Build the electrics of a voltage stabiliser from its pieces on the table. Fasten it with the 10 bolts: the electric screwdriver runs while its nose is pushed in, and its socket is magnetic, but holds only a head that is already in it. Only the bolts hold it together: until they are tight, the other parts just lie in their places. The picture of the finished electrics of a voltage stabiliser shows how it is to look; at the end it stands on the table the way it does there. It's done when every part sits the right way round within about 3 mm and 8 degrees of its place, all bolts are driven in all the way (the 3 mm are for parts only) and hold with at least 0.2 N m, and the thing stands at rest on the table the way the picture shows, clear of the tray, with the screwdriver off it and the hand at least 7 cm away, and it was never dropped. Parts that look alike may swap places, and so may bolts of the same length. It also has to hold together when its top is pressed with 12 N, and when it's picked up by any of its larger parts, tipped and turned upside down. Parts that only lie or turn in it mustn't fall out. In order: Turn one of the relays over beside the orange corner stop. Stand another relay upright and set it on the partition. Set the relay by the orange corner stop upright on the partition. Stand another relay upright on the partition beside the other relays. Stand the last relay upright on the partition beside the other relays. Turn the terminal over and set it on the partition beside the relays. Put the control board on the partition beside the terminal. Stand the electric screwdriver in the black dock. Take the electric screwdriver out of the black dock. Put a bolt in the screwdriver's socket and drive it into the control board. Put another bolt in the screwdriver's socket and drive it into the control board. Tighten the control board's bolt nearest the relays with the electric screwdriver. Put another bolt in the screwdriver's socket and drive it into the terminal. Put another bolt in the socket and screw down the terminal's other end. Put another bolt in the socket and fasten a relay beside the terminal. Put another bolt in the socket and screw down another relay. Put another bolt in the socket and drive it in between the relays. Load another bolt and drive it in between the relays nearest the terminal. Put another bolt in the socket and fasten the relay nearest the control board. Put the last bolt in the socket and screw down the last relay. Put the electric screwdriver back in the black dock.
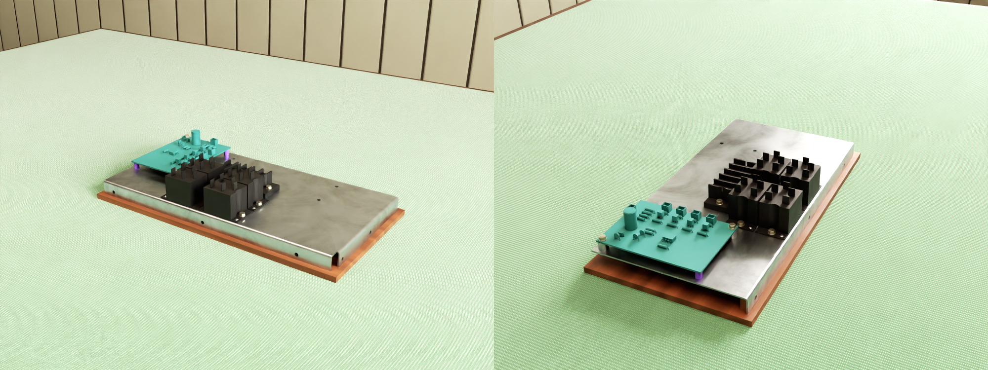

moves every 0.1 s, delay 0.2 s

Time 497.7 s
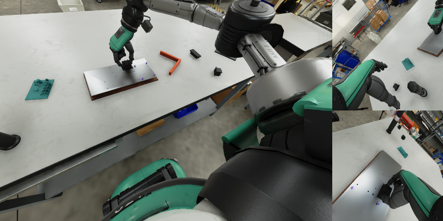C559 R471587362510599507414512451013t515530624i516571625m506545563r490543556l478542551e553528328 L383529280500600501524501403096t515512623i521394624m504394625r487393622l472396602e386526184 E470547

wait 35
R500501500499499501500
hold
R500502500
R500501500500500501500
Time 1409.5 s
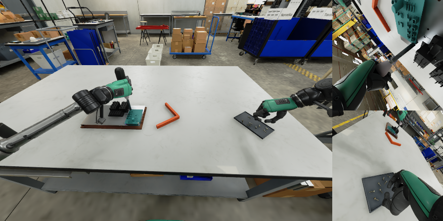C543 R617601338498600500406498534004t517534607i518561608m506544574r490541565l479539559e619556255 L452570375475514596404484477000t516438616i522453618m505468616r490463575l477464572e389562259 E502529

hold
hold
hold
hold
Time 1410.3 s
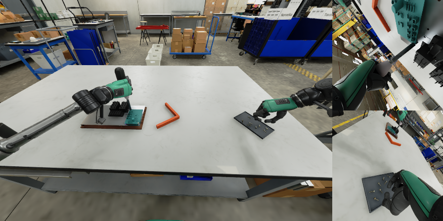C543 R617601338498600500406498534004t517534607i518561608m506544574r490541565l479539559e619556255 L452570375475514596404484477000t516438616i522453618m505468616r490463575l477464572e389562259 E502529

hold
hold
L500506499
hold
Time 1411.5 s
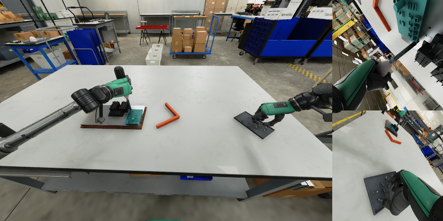C543 R617605337498600500407498537004t517534607i518561608m506544574r490541565l479539559e620557252 L452569375474514596404483477000t516438616i522453618m505468616r490463575l477464572e389561259 E502529

R500501499 L500473499
L500468500499499499500
L501463500499497498500
L507458501498495497500
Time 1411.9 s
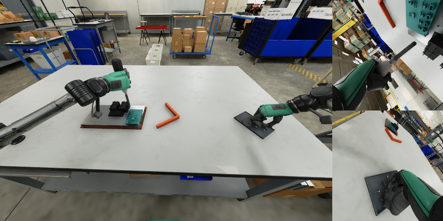C543 R617607337498600500407498538004t517534607i518561608m506544574r490541565l479539559e620558252 L452561375474513596404483477000t516438616i522453618m505468616r490463575l477464572e388558260 E502529

L515457503497493496500
L531470507497492494500
L545488511498491494500
L554500513498490494500
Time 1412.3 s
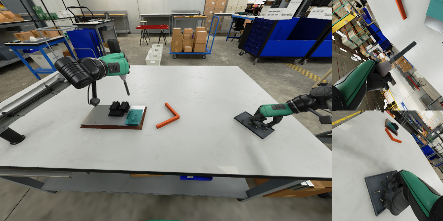C543 R617607337498600500407498538004t517534607i518561608m506544574r490541565l479539559e620558252 L455544375469516594405486471000t516437616i522453618m505468616r490463575l477464572e391554267 E502529

L557503512499489493500
L558502505500489493500
L557501497500489493500
L553498484500489493500
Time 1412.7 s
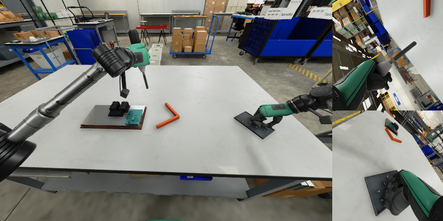C543 R617607337498600500407498538004t517534607i518561608m506544574r490541565l479539559e620558252 L474542380458522588410494458000t516437616i522453618m505468616r490463575l477464572e411560282 E502529

L548497472500489493500
L543495464501490493500
L539493460501490494500
L536494461501491494500
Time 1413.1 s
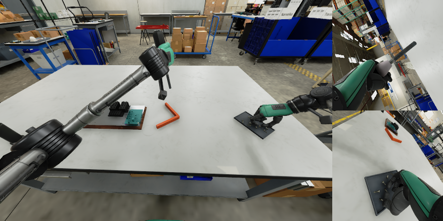C543 R617607337498600500407498538004t517534607i518561608m506544574r490541565l479539559e620558252 L494542377448526581416501446000t516437616i522453618m505468616r490463574l477464572e433563290 E502529

L534495463502491495500
L530495468501492496500
L526494472501494496500
L521495477500496497500e522491501
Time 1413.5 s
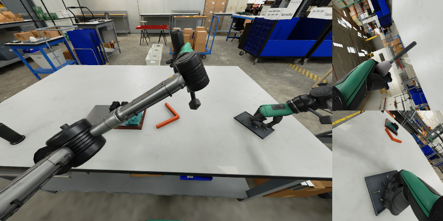C543 R617607337498600500407498538004t517534607i518561608m506544574r490541565l479539559e620558252 L511540359439529574426511434000t516437616i522453618m505468616r490463574l477464572e449563292 E502529

L517497481500497498500e514487504
L510497488500498499500
hold
R500499500
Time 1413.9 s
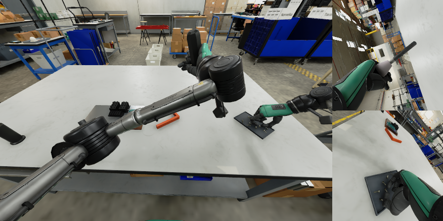C543 R617608337498600500407498538004t517534607i518561608m506544574r490541565l479539559e620558252 L519538350435530570430514430000t516437616i522453618m505468616r490463574l477464572e458560292 E502529

hold
hold
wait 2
L500499499500500499500
R500500499
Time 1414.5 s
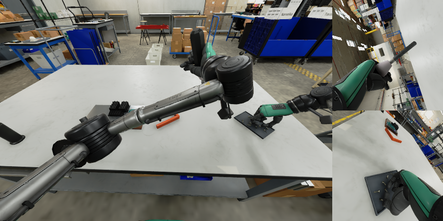C543 R617607337498600500407498538004t517534607i518561608m506544574r490541565l479539559e620558252 L521538348435530569431514429000t516437616i522453618m505468616r490463574l477464572e459559292 E502529

hold
R500501499
R500501499
R500501500t500505500i500494500
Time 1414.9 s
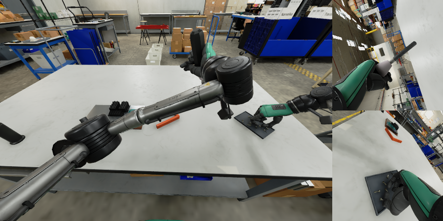C543 R617608337498600500407498538004t517534607i518561608m506544574r490541565l479539559e620558252 L521538348435530569431515429000t516437616i522453618m505468616r490463574l477464572e459559292 E502529

Ri500495500
Ri500495500
R500501499i501495500 L500499500
hold
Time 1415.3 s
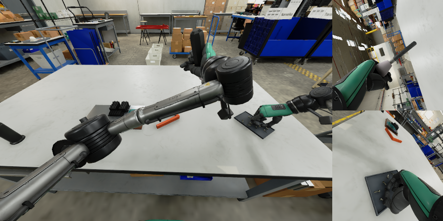C543 R617608337498600500407498538000t517538607i519556608m506544574r490541565l479539559e620558252 L521538348435530569431515429000t516437616i522453618m505468616r490463574l477464572e459559292 E502529

Rt500501500i500496500
Ri500498500
Rt501501499i500498499m500500499l500500499
Rm500500497r500500498l500500498
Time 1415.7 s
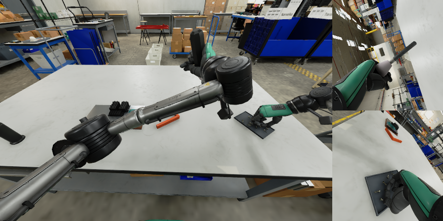C543 R617608337498600500407498538000t517539607i519552608m506544574r490541565l479539559e620558252 L521538348435530569431515429000t516437616i522453618m505468616r490463574l477464572e459559292 E502529

Rt501503499i501497499r500500497l501500497
Rt500503499m500500497
Rm500500497r500500497l500500498e493512502
Ri500498499m500500497l500501498
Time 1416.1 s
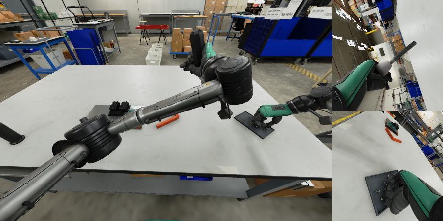C543 R617608337498600500407498538000t518538606i519552608m506544572r490541563l479539557e620558252 L521538348435530569431515429000t516437616i522453618m505468616r490463574l477464572e459559292 E502529

Rr500501498
Rt500502499
R500499499
R500497499
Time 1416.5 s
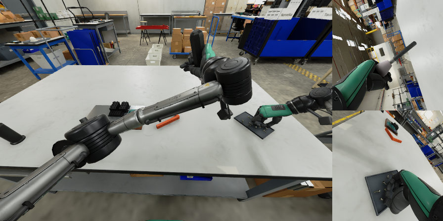C543 R617608337498600500408498538000t517539606i519552608m506544568r490541561l479540555e618562252 L521538348435530569431515429000t516437616i522453618m505468616r490463574l477464572e459559292 E502529

R500494499m500500501r500500501
R500493500t500501499l500499501
Ri500499499
hold
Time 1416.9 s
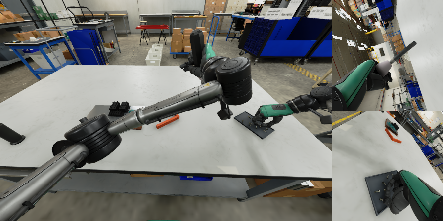C543 R617607337498600500407498538000t517539606i519552608m506544569r490541561l479540555e618561252 L521538348435530569431515429000t516437616i522453618m505468616r490463574l477464572e459559292 E502529

R500500499m500500501
Rr500499501
Rt500501500l500500501
hold
hold
